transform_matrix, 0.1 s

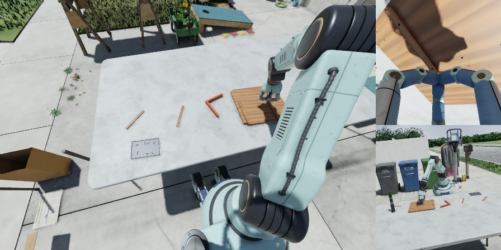R 403 -391 60, -5 -33 -94, 91 37 -18, 0, tips 0 -7 132, 7 4 133, -7 4 132. Base. Head -14 62. Camera 41 194 650, 46 -11 -88, -24 -97 0
matrix: -0.404 0.914 -0.052 0.403 0.869 0.365 -0.334 -0.391 -0.286 -0.180 -0.941 0.060; gripper: 0.000; thumb: 0.000 -0.007 0.132; index: 0.007 0.004 0.133; middle: -0.007 0.004 0.132
base: 0.000 0.000 0.000
head: -0.245 1.081

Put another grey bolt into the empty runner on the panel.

matrix: -0.363 0.930 -0.060 0.403 0.883 0.323 -0.341 -0.413 -0.298 -0.177 -0.938 0.056; thumb: 0.000 -0.005 0.130; index: 0.003 0.001 0.129; middle: -0.003 0.002 0.129
head: -0.247 1.079
